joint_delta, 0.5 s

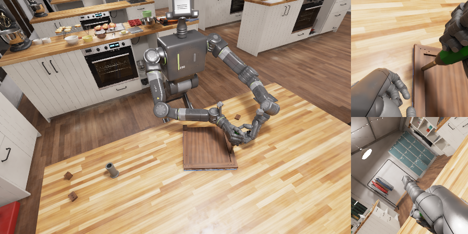R joints 49 11 -63 78 136 49 -4, 668 24 206, 74 67 1, 67 -74 2, 0, tips 66 95 80, 22 43 74, 5 42 74, -11 39 72, -29 45 75. L joints 65 19 -56 51 88 -75 32, 569 62 84, -57 -58 -58, -79 20 57, 5, tips 18 -32 106, 18 -62 108, 6 -43 74, -10 -40 66, -21 -39 59. Torso joints 283. Base. Camera 1011 -471 850, -68 25 -69, 41 91 -7

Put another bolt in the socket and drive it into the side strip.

R499498499496500499500500t498501500i501501497m500501497r500500497l500500499 L472557507592483529535495t500494498i501505498m500500497r500500497l500499498 B500500500
